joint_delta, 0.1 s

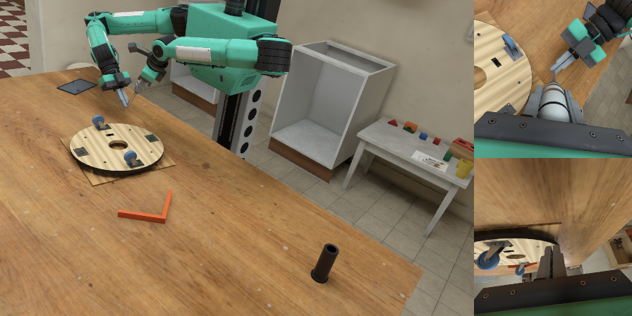R joints 64 56 -77 121 -83 51 -36, 475 -104 85, -1 71 -71, -100 0 1, 2. L joints 111 32 -108 118 -71 44 23, 475 -19 196, 0 -54 -84, -82 -48 31, 35. Torso joints 541. Base. Camera 1305 999 752, -71 -47 -52, -63 75 19

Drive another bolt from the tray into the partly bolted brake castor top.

R498500500499501497497498 L492503503502490501437465 T502 B500500500
